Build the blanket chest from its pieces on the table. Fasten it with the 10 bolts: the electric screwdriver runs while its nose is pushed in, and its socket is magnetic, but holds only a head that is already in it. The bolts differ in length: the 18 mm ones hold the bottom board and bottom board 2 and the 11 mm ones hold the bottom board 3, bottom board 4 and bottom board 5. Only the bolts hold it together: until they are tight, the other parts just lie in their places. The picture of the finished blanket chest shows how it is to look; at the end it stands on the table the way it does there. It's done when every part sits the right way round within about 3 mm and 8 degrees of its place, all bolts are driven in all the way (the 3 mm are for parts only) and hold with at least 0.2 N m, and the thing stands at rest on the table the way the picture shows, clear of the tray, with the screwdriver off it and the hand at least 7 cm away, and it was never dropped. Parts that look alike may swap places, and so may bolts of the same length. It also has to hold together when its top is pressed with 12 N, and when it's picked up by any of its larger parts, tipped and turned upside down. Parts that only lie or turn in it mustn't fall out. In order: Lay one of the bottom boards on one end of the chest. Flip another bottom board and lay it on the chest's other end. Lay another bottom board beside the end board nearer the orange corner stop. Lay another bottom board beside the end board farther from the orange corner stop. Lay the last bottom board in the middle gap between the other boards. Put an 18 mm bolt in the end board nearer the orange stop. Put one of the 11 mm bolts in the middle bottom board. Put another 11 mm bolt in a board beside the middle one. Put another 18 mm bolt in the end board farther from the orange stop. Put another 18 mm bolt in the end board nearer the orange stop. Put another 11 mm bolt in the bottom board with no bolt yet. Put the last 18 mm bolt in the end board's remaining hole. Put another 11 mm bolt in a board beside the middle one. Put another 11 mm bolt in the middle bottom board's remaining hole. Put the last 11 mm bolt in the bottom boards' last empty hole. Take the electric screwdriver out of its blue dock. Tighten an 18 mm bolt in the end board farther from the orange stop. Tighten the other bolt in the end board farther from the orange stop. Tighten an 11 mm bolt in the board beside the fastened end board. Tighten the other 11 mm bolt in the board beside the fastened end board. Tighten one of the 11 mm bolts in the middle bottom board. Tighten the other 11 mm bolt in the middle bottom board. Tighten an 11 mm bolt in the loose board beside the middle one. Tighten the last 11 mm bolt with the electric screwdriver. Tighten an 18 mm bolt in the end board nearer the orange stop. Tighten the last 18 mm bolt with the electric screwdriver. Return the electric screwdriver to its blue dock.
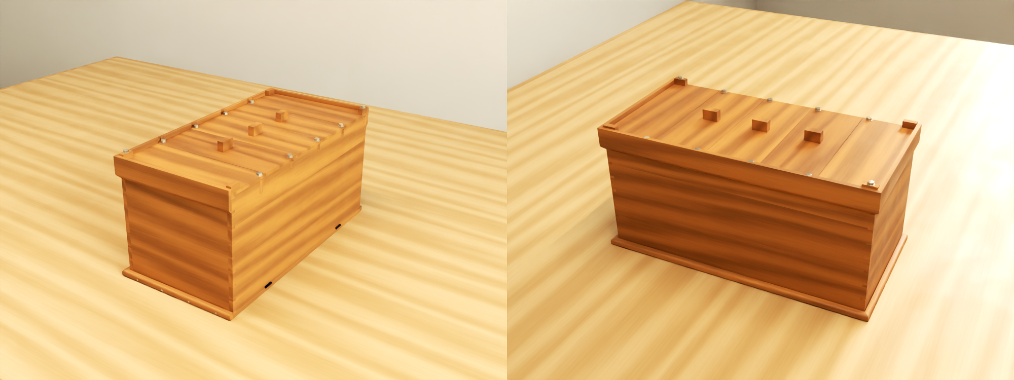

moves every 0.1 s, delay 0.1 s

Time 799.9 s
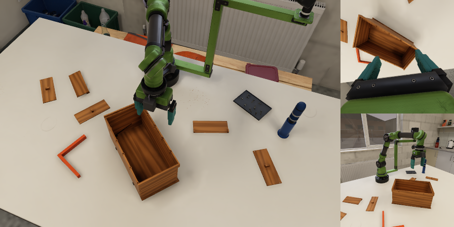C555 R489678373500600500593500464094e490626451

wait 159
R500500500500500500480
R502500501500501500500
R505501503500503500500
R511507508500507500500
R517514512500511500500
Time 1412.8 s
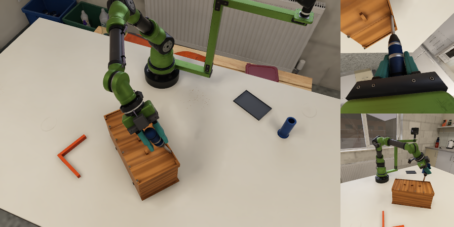C555 R492681349551575458585463537038e459633451

R503491501499500502500
R503488500499500503500
R499488497499501502500
R493491492499503504500
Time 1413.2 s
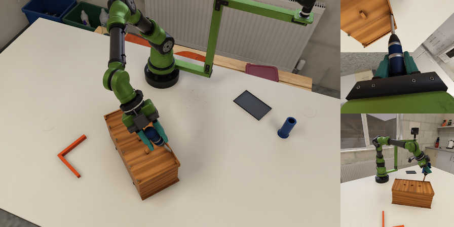C555 R493679349550576457586465538038e461632451

R488490485498506508500
R484489478496508511500
R479488472494511514500
R479489472494511514500
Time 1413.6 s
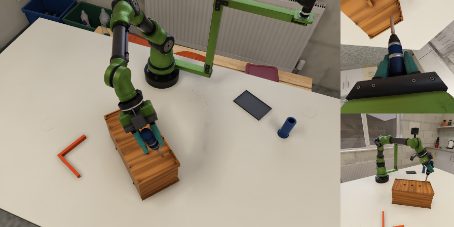C555 R488675343537579451592476531038e464632449

R482490475494510513500
R485494481495508510500
R490496488497505506500
R494498493498503503500
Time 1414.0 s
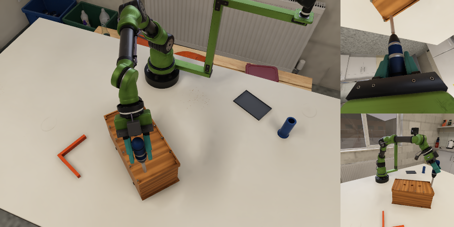C555 R480671332514579441598496518038e470633443

hold
R500499500
hold
hold
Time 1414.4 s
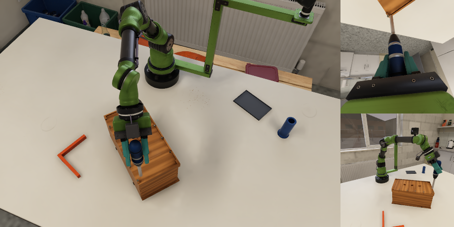C555 R479671330510579439599499516038e471634442

hold
hold
hold
hold
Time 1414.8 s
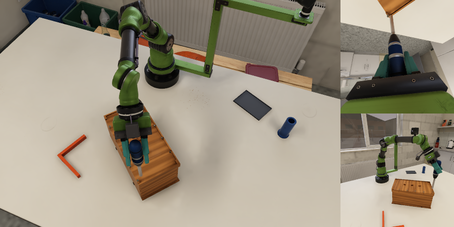C555 R479671330510579439599499516038e471634442

hold
hold
hold
hold
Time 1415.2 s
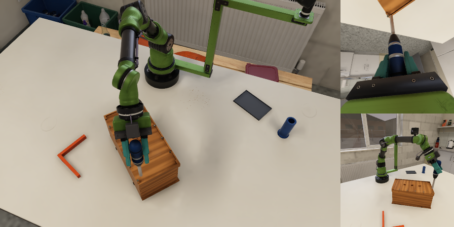C555 R479671330510579439599499516038e471634442

hold
hold
hold
hold
